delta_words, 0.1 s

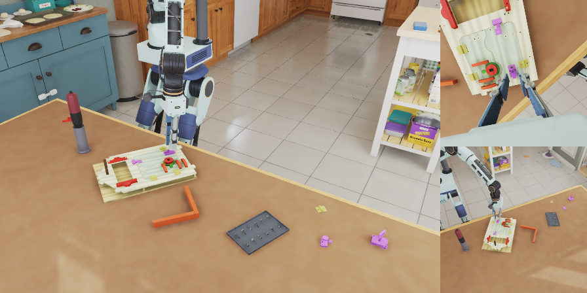R -169 706 1124, -9 99 -5, -42 0 91, 27. Base. Camera 773, 0 54 84, 100 0 0

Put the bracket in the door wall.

R right 1 up 7 away 2 B500500500
